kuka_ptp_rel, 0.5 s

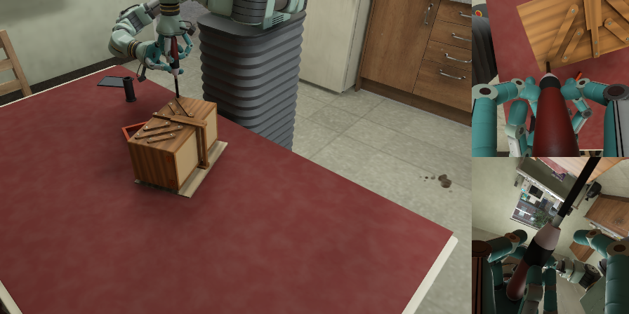R joints 56 35 -65 97 -55 59 -2, 441 33 300, -23 97 -10, -97 -23 0, 70, tips 0 -43 146, 37 22 146, -37 22 146. L joints 100 20 -87 106 -121 115 83, 453 38 316, 5 1 -100, 82 56 5, 26, tips 0 22 132, 19 -11 131, -17 -10 132. Torso joints 407. Base. Camera 1199 1000 835, -58 -54 -61, -67 74 -1

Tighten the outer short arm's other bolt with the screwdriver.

R: PTP_REL {A1 0.83, A2 7.23, A3 3.05, A4 -4.74, A5 2.42, A6 13.05, A7 -8.70}
R: GRIP(69.9)
L: PTP_REL {A1 1.19, A2 -0.08, A3 1.91, A4 -1.39, A5 -0.11, A6 3.12, A7 -2.65}
L: GRIP(11.2)
L: SET_index({index_x 0.9, index_y -0.2, index_z 0.5})
SET_torso({t1 4.7})
